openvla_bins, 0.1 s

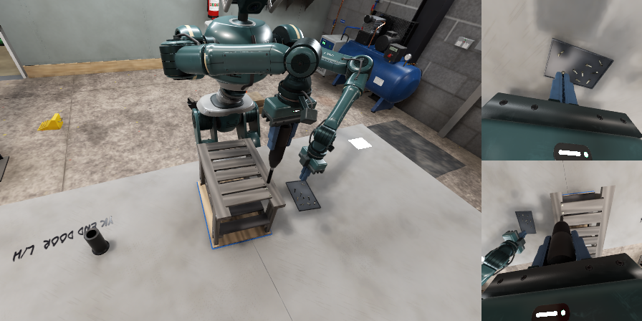R 98 -46 581, -11 72 69, -90 22 -37, 37. L 256 68 935, -18 75 64, 32 66 -68, 2. Base. Camera 735, 10 -72 -69

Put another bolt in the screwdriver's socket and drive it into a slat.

132 117 136 128 128 128 1 125 121 124 113 141 154 0 128 128 128
